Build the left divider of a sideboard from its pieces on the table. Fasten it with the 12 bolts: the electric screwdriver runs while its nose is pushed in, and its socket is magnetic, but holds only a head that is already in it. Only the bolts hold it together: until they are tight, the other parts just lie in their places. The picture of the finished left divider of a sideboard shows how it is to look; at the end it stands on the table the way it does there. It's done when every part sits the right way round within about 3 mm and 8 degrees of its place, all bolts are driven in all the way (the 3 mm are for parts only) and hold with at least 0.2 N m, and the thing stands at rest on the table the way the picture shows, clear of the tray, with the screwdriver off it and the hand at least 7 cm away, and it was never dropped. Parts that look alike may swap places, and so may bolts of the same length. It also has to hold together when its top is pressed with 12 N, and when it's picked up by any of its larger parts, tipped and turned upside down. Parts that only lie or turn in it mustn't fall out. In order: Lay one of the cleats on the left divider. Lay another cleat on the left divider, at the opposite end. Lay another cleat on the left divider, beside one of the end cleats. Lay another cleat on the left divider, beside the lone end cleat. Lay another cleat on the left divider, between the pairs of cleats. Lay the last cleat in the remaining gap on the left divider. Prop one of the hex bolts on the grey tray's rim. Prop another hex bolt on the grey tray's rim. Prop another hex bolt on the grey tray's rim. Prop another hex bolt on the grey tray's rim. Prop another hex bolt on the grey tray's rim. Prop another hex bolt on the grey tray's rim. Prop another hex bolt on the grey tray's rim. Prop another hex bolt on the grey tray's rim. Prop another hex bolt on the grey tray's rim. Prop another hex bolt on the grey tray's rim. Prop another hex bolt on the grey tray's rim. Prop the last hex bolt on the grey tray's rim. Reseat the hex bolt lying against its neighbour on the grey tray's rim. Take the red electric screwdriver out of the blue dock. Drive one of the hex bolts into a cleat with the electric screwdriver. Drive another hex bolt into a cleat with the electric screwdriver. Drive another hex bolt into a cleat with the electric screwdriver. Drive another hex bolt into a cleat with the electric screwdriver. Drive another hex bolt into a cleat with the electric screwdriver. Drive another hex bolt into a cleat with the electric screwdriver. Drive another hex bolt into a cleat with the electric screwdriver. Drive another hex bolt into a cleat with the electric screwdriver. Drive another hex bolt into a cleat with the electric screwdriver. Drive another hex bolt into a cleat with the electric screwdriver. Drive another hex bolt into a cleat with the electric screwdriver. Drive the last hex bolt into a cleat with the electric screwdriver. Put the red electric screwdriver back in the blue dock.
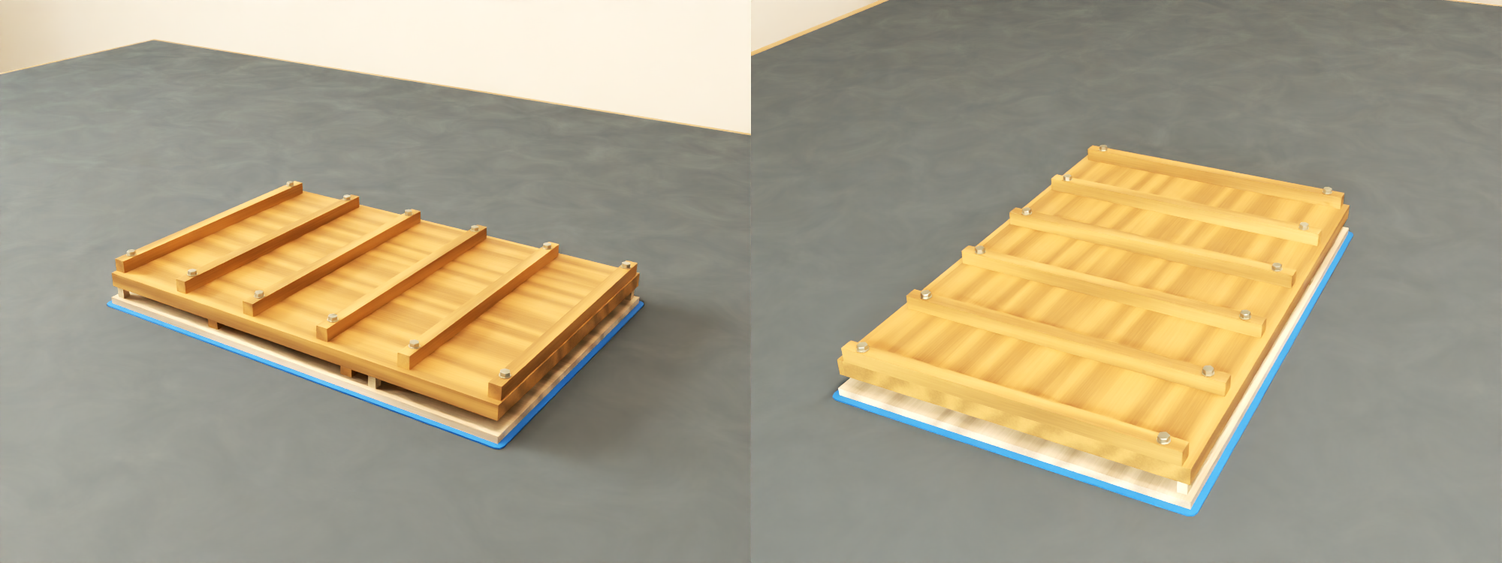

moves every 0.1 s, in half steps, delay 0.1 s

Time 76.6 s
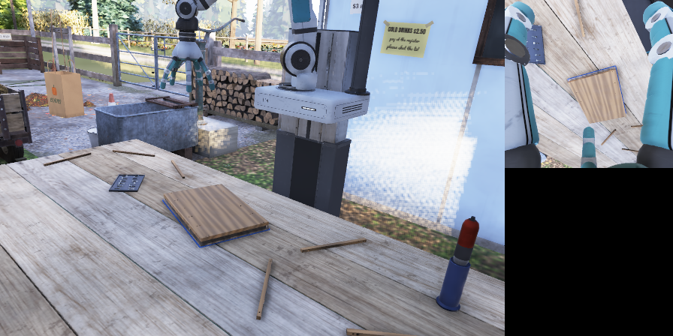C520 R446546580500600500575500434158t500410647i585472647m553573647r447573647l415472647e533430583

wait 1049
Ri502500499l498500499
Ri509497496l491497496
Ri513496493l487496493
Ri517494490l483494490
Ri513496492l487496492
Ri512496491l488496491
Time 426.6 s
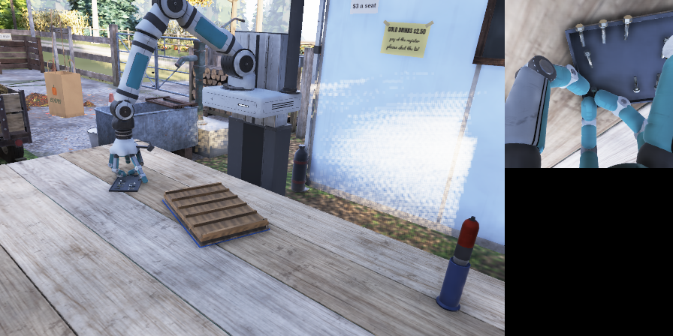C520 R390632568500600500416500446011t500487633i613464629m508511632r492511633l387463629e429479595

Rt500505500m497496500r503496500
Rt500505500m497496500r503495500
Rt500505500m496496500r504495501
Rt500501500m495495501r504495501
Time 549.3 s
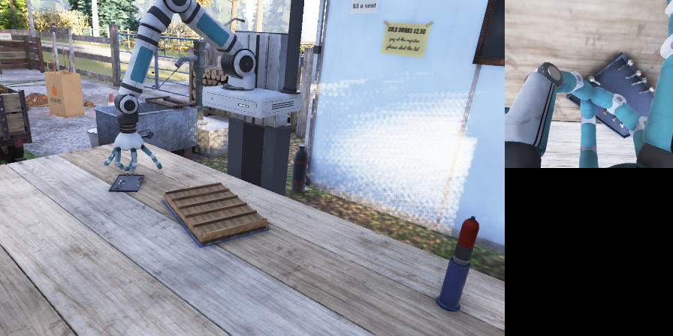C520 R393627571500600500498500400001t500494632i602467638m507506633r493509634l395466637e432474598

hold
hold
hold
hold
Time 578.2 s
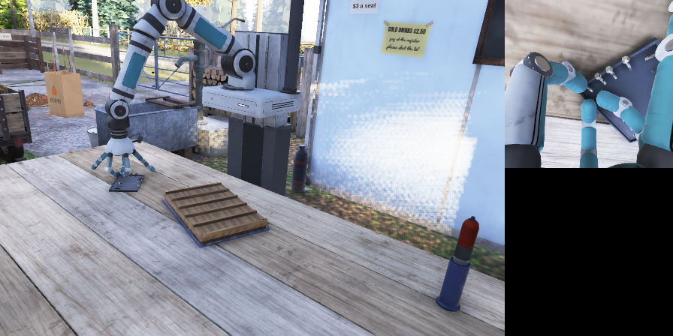C520 R386631568500600500510500400018t500483633i609465633m510514633r490514632l387463629e428480596

hold
R501498502
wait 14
R501490502t500499500m501500500
R503472501
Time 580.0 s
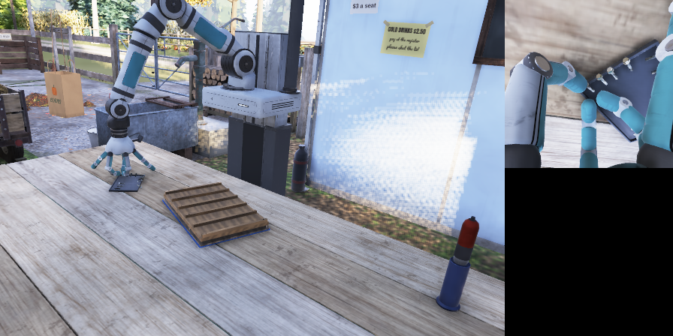C520 R386631569500600500510500400018t500483633i609465632m510514633r490514632l387463629e428479596

R501456497498498501500
R502448493500488500500
R504454482502470499500
R505476460504444501500r500501500
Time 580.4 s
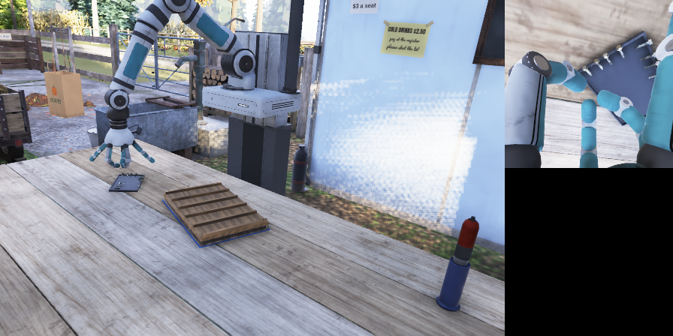C520 R386621567499600500517500401019t500482633i609465632m510514633r490514632l387463629e431474598

R508498444504424501500
R511510439505418502500
R509512440504416505500
R510510442504416505500
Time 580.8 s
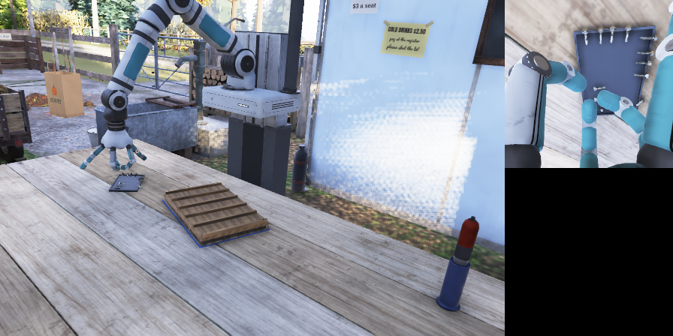C520 R388621555497600503567504426020t500482633i609465632m510514633r490515632l387463629e434475592

R508510444503416503500
R510512442501416504500
R509510446499422504500
R509508457499438504500
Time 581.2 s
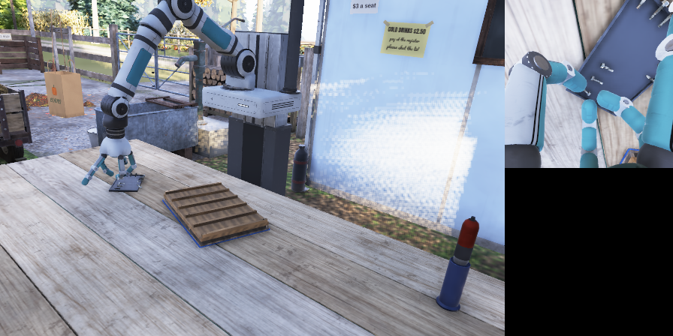C520 R390624542492600502598508481020t500482633i609465632m510514633r490515632l387463629e437479585

R505504471499456504500
R502502489499478503500
hold
R501498502
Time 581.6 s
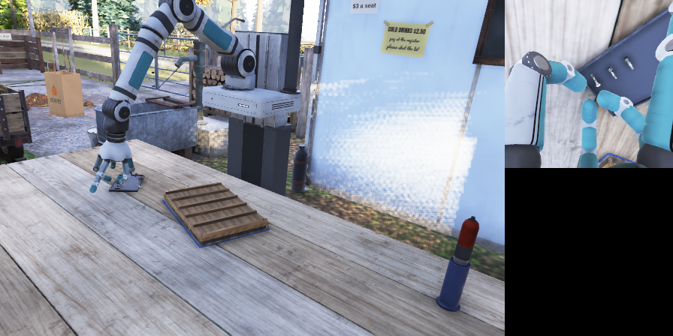C520 R390625536490599500599510508020t500482633i609465632m510514633r490515632l387463629e438481582

hold
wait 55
R499504511
R499514528
R500522536
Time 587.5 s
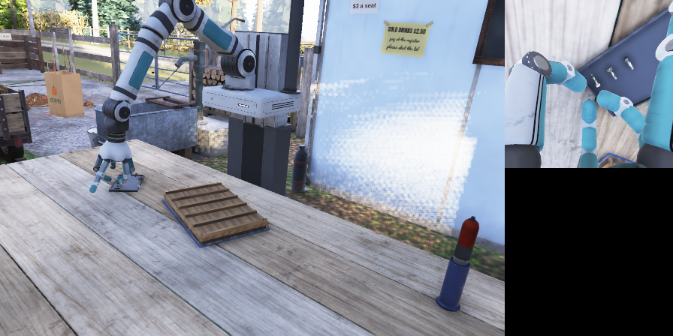C520 R390626537490599499599510508020t500482633i609465632m510514633r490515632l387463629e438481582

R500522530
R500516519
R499512511
R500510506
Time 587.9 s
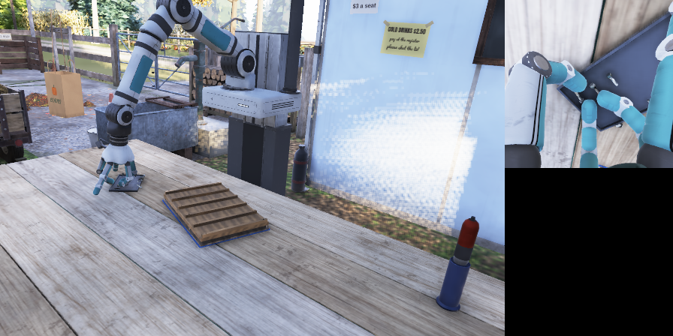C520 R390630543490599499599510508020t500482633i609465632m510514633r490515632l387463629e436483583

R501506504
R501504502
R501502502
R501500502
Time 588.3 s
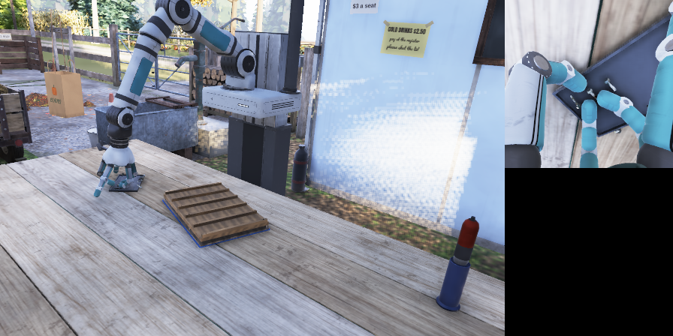C520 R390632543490599499599510508020t500482633i609465632m510514633r490515632l387463629e435484583

hold
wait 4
Rt500502500m499499500r500499500
Rt500505500m497496500r502496500
Rt500505500
